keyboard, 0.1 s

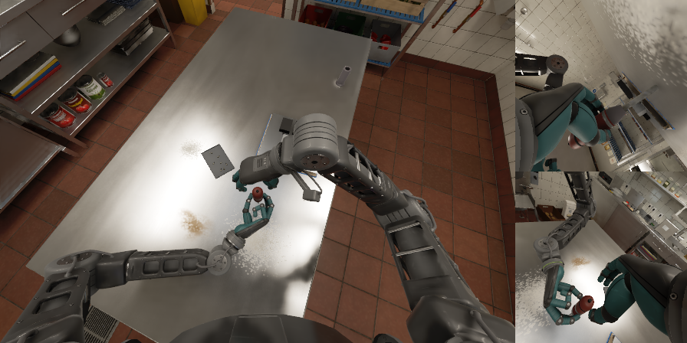R 0 448 138, 5 100 -1, -100 5 4, 56, tips 15 12 124, 24 82 125, 6 82 126, -10 40 66. L 0 580 140, 4 -4 100, -100 1 4, 29, tips 15 -26 124, 23 -70 125, 6 -70 125, -10 -43 56. Base. Head -1 68. Camera 1466, 0 93 38, 100 0 0

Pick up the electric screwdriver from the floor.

L> f2 x15
